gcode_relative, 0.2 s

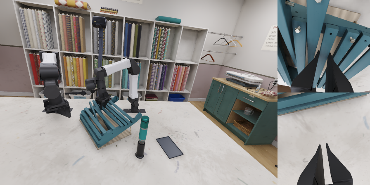R 357 -110 146, 5 11 -99, 86 51 9, 12. L 175 48 98, 21 20 -96, -53 84 6, 20. Camera 990 135 556, -91 18 -37, 15 98 11

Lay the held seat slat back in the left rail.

T2 G91 G1 X1.0 Y-1.8 Z-2.1 A0.1 B0.0 C0.0 S33.8
